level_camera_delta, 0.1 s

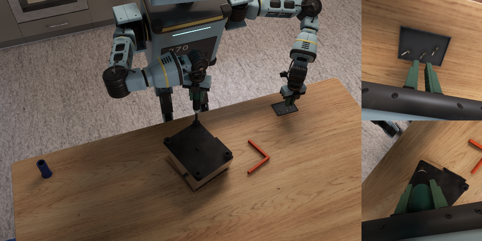R 38 1234 1092, 0 100 0, 98 0 -22, 33. L 501 1480 1262, 0 100 0, 96 0 28, 14. Base. Camera 2300, -2 79 62, 100 2 0

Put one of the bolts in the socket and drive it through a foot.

R500501500500500500467 L500500500
